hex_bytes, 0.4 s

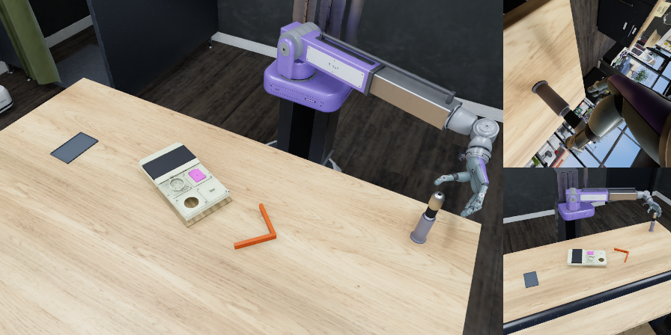R 587 873 752, -86 29 -41, 49 32 -81, 93, tips 18 -9 122, 22 104 119, 4 105 123, -12 105 120, -29 101 98. Base. Camera 1021, 1 71 71, 100 -1 0

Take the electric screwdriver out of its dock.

7E77F285F800800800000800800800800800800800800800800800800800800800800800800
